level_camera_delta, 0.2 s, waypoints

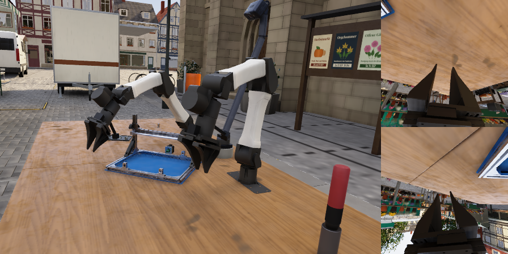R -372 335 1064, -36 71 -61, 93 24 -27, 25. L 50 292 790, -24 94 -24, 68 -1 -73, 34. Camera 408, 1 21 98, 100 -5 0

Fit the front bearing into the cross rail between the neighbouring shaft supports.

R472503531502508498500 L500500500500500500499
